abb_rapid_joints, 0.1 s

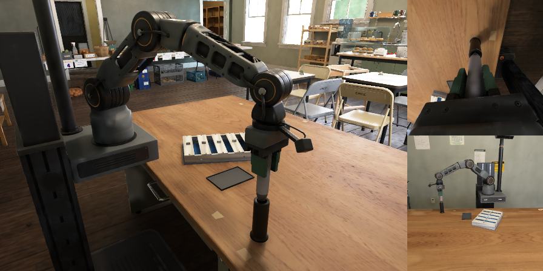R joints 70 47 68 0 66 14, 254 -538 206, 0 0 -100, -99 -11 0, 30. Torso joints 510. Base. Camera -169 -914 514, 52 77 -38, 83 -56 -2
MoveAbsJ [70.0,46.6,68.3,0.0,65.6,13.8], vmax, fine, tool0;
g_MoveTo 30.4;
Set_torso [510.1];
Set_base [0.0,0.0,0.0];

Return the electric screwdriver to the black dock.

MoveAbsJ [70.0,47.6,68.4,0.0,64.5,13.8], vmax, fine, tool0;
g_MoveTo 1.2;
Set_base [0.2,0.0,0.0];
